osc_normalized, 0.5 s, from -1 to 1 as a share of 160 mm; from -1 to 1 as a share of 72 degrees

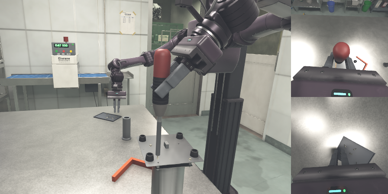R 538 -169 51, 5 23 -97, 99 -14 2, 9. L 553 623 364, 67 -8 -73, -12 -99 1, 33. Base. Camera 687 989 447, -27 -93 -25, -96 27 3

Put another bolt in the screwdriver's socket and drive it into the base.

[0.017, -0.017, -0.117, -0.003, 0.013, -0.030, 0.82, -0.006, 0.003, -0.022, 0.001, 0.001, 0.006, 0.99, 0.000, 0.000, 0.000]
